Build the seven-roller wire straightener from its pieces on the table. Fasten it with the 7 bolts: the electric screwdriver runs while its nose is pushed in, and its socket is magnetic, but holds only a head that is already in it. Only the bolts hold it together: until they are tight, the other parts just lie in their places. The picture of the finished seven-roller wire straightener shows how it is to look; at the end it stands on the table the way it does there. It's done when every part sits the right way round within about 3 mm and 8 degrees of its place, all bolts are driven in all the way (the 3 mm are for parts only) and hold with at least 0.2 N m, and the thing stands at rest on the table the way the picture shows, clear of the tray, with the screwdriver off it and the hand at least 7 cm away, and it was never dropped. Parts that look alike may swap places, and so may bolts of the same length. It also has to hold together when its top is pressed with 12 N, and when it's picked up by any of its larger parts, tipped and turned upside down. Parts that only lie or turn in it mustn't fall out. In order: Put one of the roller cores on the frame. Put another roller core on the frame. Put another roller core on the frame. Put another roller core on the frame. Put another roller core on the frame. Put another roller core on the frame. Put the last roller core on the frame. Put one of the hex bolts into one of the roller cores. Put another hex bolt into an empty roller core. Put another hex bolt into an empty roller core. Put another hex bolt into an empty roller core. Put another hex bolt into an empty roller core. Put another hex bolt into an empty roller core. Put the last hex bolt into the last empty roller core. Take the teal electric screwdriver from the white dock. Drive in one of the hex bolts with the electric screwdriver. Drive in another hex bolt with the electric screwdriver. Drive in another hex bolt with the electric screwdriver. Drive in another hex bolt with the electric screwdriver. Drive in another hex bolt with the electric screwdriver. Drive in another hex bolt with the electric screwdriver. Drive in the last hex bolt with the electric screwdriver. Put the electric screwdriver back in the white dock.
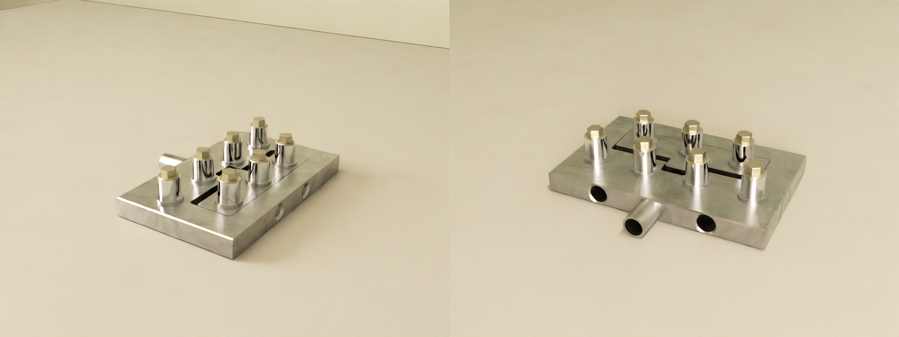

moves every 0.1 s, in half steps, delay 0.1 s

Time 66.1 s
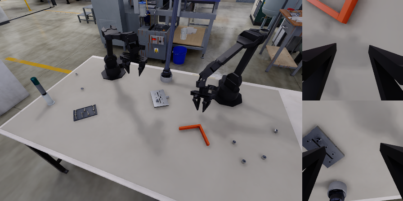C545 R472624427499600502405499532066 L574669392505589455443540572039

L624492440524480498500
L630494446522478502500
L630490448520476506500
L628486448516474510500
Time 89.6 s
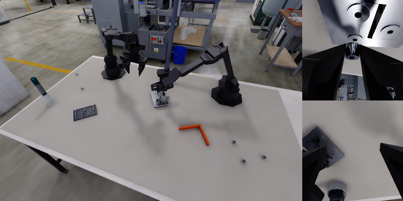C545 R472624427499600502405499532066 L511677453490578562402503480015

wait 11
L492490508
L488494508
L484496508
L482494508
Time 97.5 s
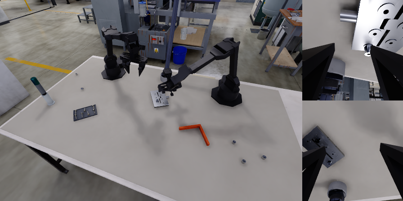C545 R472624427499600502405499532066 L524670440487583554404502474043

L590466392478478504500
L592468392478478502500
L596472394478476500500
L598476394478476498500
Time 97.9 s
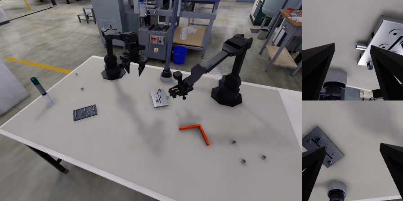C545 R472624427499600502405499532066 L538667424482588543407500463043

L600480394480474496500
L600482394480474496500
L600484392480472496500
L600484392480472494500
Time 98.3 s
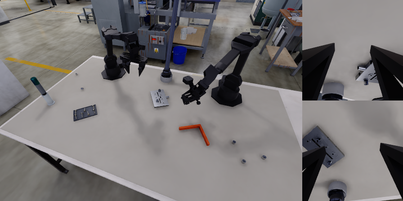C545 R472624427499600502405499532066 L554666408481593532413499450043

L600486392480472494500
L600488390480472492500
L598492386480472492500
L598494384480472490500
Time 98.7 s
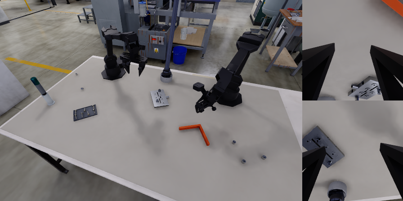C545 R472624427499600502405499532066 L569666391482596521422499438043

L598496386480472488500
L596498386482474488500
L596502384484474486500
L596504384486476486500
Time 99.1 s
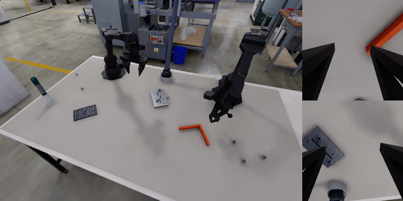C545 R472624427499600502405499532066 L585668375487599511431499427043

L596508384486478486500
L592512390488480486500
L584514400488482486500
L570514416488486488500
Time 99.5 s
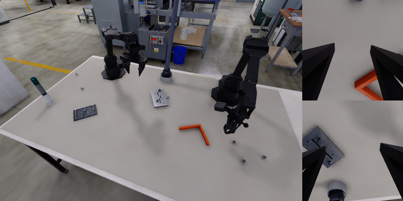C545 R472624427499600502405499532066 L600671359494600505441501420043

L554514432490490492500
L538512452492492494500
L526512472
L516508488496498498500
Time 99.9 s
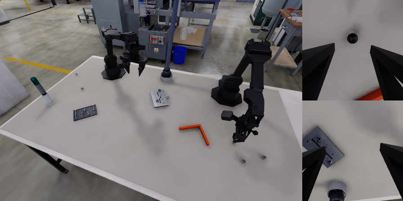C545 R472624427499600502405499532066 L608675351499600503445502417043

L508502492
hold
hold
hold
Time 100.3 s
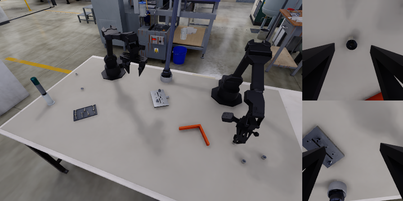C545 R472624427499600502405499532066 L609676350500600502445501416043

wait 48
L504494496
hold
hold
hold
hold
hold
hold
hold
hold
hold
hold
hold
hold
hold
hold
hold
hold
hold
hold
L502498496498498500487
L502506498
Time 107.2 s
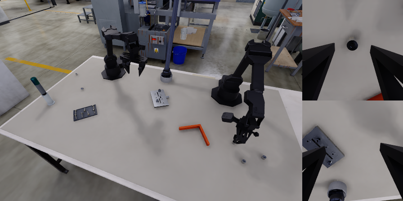C545 R472624427499600502405499532066 L609677350500600502445502416043

L502516498
L502528500500496500500
L502532498
L502528498
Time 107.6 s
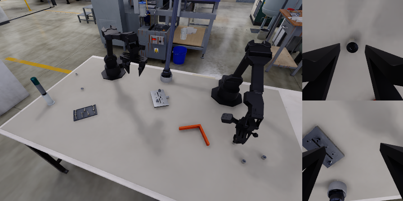C545 R472624427499600502405499532066 L609679350500600502446502416030

L502520498
L500510496
hold
hold
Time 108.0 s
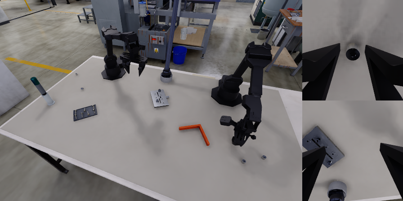C545 R472624427499600502405499532066 L609684351500600503446502416030

hold
L500496496498498502470
hold
hold
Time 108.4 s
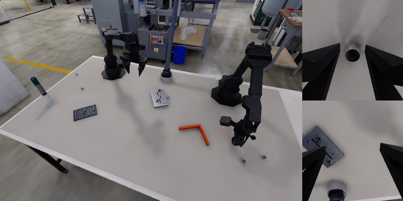C545 R472624427499600502405499532066 L609684351500600503446502416027

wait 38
L502492496
L502478490494500502500
L500464484492500502500
L496456484490500502500
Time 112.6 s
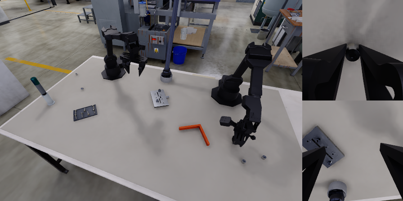C545 R472624427499600502405499532066 L609684351500600503447502415015

L490448488490502502500
L482444498492504502500
L470444514494508502500
L450442528492514502500
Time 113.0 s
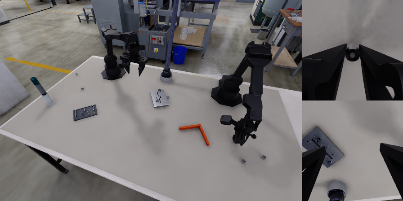C545 R472624427499600502405499532066 L609681352500600503446502416015

L430442544492520502500
L412444562492528504500
L400448574492534504500
L390450580490538504500
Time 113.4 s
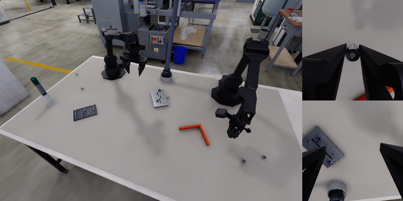C545 R472624427499600502405499532066 L601676357500600502439501421015

L386454584492540504500
L380454584492542506500
L380456582494542506500
L380466584496542504500
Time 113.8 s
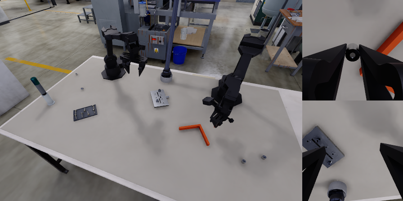C545 R472624427499600502405499532066 L584671370499600500424499436015

L382474586498542502500
L378476586498542502500
L378478584498542502500
L376482586500542500500
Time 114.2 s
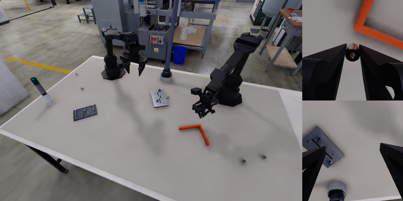C545 R472624427499600502405499532066 L567668384499600501411499455015

L376482586500540502500
L376484588500538502500
L376488590498536502500
L376492592498534502500
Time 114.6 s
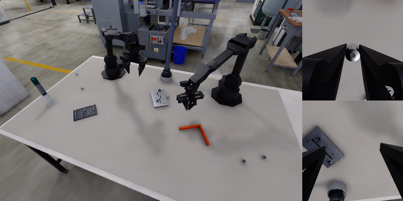C545 R472624427499600502405499532066 L549668398501600502403501475015

L376498592498532504500
L380502588498530504500
L386506580500526506500
L398510566500522506500
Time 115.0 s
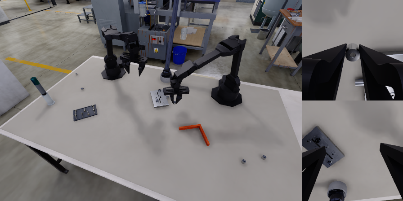C545 R472624427499600502405499532066 L531669412502600502400502493015

L414514552500516506500
L436514534498510506500
L456514522498506506500
L476512512498504504500
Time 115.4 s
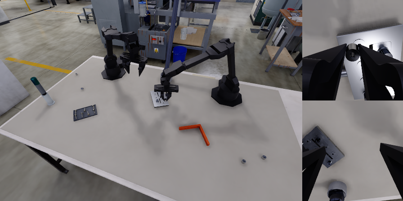C545 R472624427499600502405499532066 L519674422502600502400502504015

L490510506
L494502502
L496498502500500502500
hold
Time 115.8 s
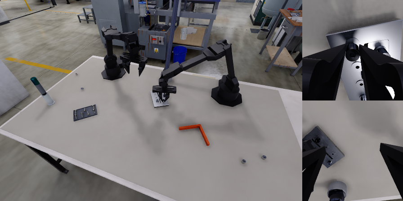C545 R472624427499600502405499532066 L517677423501600502400501505015

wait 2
L494488502
hold
L494488502
hold
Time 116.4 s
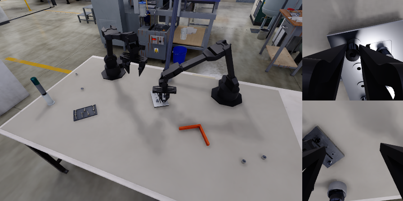C545 R472624427499600502405499532066 L518678423503600502400503505015

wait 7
L494494498
L496500494
L496504492
L498506492
L498502492
L498500492
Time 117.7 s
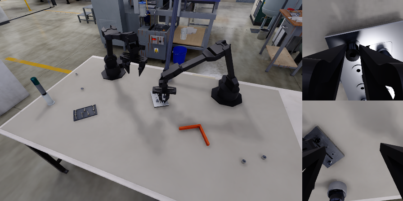C545 R472624427499600502405499532066 L517679423502600502400502505015

hold
L498496494500500502514
L498496494500500502511
hold
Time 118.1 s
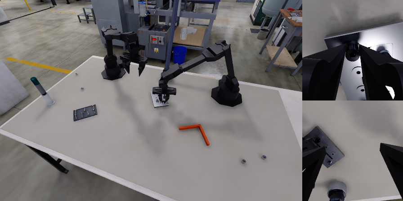C545 R472624427499600502405499532066 L517680423502600502400502505017

hold
hold
hold
hold
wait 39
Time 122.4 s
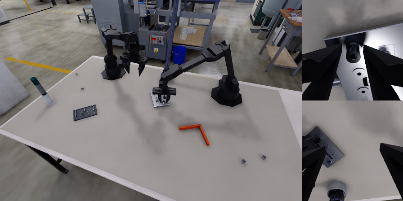C545 R472624427499600502405499532066 L517680423503600502400502505026

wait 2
L490476492498500506500
L484460490498500510500
L482448490
L484440488498498512500
L496438482498496510500
L512438474498492508517
L530438458498486506500
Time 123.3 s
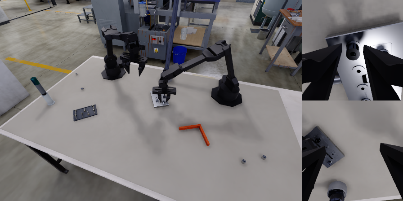C545 R472624427499600502405499532066 L517678422502600502400502505026

L550442440498480504500
L566442422498472504500
L580444406498466506500
L592448398496462506500
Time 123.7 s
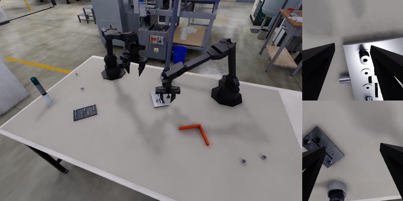C545 R472624427499600502405499532066 L524673416503600503400503497043

L600452392496460506500
L602458392496458504500
L604460392498458504500
L602464394498456504500
